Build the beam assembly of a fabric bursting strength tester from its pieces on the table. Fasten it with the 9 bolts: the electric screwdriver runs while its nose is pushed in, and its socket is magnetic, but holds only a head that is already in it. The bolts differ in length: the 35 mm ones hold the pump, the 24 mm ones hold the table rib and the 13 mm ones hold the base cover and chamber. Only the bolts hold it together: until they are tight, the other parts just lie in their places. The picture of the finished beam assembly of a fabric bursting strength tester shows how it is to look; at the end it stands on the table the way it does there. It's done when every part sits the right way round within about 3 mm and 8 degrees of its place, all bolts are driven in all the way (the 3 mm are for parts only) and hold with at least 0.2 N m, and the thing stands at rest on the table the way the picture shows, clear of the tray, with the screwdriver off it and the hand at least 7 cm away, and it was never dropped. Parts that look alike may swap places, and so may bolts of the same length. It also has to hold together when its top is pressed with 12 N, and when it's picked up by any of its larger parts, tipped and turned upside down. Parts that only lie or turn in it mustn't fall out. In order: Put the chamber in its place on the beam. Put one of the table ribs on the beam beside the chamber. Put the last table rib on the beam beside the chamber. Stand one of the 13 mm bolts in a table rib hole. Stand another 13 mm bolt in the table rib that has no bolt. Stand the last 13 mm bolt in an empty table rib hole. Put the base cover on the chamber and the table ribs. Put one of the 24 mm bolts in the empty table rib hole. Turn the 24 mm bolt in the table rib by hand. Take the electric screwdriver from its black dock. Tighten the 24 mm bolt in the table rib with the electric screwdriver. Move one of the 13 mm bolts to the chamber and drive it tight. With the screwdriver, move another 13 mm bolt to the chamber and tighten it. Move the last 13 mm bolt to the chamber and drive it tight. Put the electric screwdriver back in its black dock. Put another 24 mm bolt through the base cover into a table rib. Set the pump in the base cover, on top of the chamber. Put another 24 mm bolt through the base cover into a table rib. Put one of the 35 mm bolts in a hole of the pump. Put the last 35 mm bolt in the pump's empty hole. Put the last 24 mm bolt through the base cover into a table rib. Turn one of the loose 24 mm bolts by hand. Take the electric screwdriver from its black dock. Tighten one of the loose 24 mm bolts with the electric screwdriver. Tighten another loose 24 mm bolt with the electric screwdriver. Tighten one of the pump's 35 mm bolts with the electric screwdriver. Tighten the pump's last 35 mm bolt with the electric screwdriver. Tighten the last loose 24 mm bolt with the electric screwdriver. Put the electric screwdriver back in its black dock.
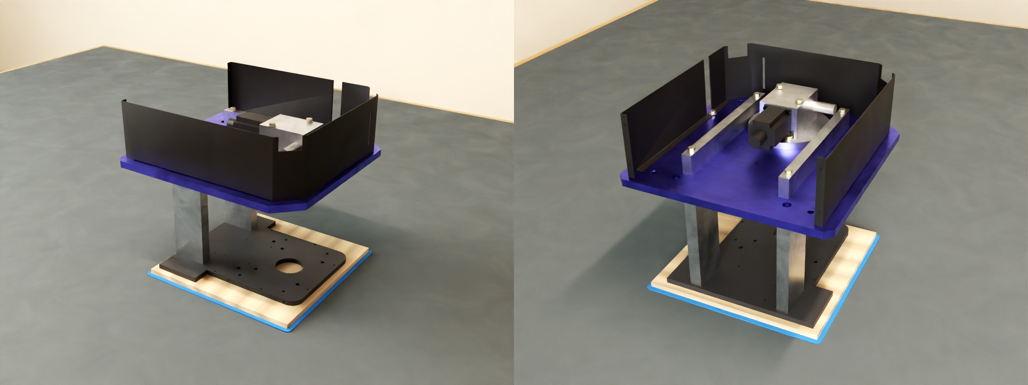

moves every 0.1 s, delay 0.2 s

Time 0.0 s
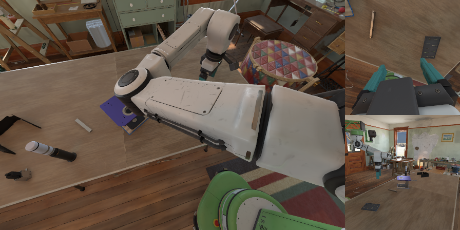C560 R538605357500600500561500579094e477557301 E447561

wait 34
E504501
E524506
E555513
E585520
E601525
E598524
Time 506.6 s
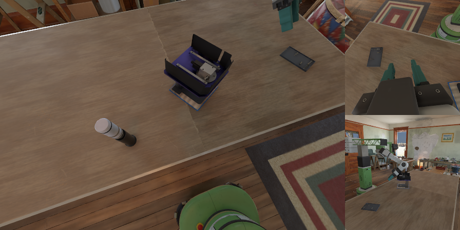C568 R603568364555570454436499423046e591500313 E480568

B506436500
B505438501
B505440501
B505442500
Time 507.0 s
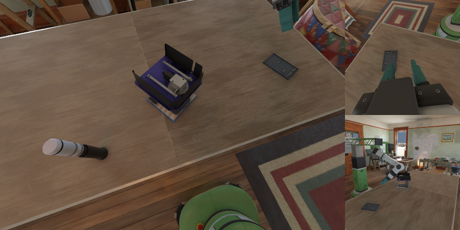C568 R603568364555570454436499423046e591500313 E480568

B505446500
B504449500
B504453500
B504457500
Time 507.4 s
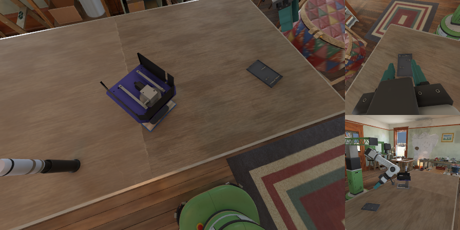C568 R603568364555570454436499423046e588500311 E480568

B503461500
B503466501
B503471501
B502476500
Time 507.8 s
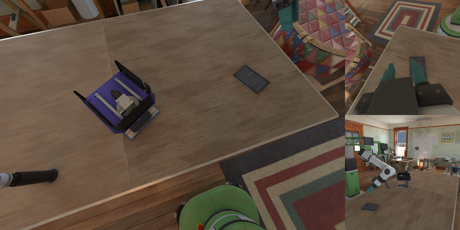C568 R603568364555570454436499423046e589500312 E480568

B501482500
B501487500
B501492500
hold
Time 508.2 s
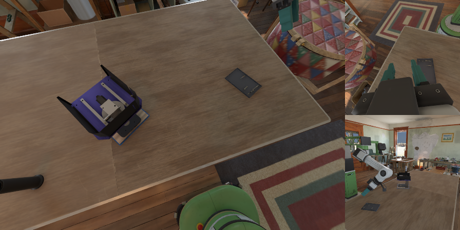C568 R603568364555570454436499423046e588500312 E480568

hold
hold
hold
hold
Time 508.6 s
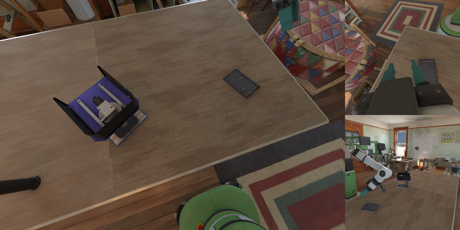C568 R603568364555570454436499423046e588500311 E480568

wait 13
R500500500500500500466
R498504498500500501500
R496509496499499503500
R492513495497497510500
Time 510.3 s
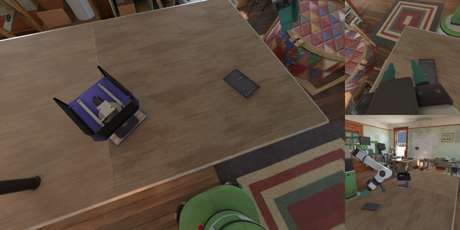C568 R603569364554570454436499423046e588500311 E480568

R489517494496494517500
R488520493495492524500
R487522491495490528500
R486522491496488531500e524508489
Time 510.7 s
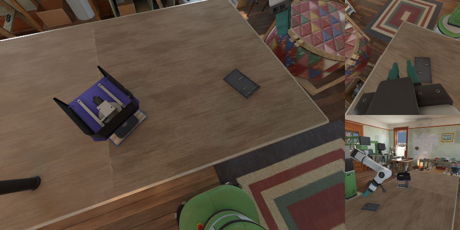C568 R599575362544577454443485420015e593502309 E480568

R486521491497487532500
R486519491498487531500
R487519491500487531500
R487521491502487531500
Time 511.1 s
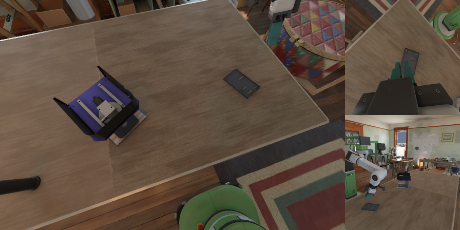C568 R593584358515588454471460413012e604507304 E480568

R488522491503487531500
R489521491504487531500e519528486
R491520491505487531500
R492520492507487531500
